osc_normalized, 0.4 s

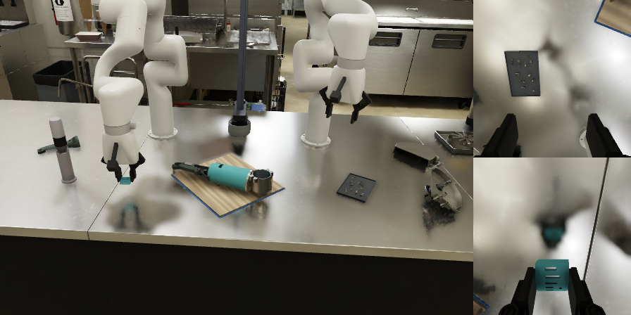R 516 -338 75, -1 1 -100, 5 -100 -1, 34. L 399 331 259, 0 0 -100, -50 -87 0, 70. Camera 1468 48 674, -88 -3 -48, -5 100 3

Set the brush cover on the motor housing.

[-0.117, 0.467, 0.100, 0.076, 0.089, -0.161, 1.00, 0.000, 0.000, 0.000, 0.000, 0.000, 0.000, -0.58]
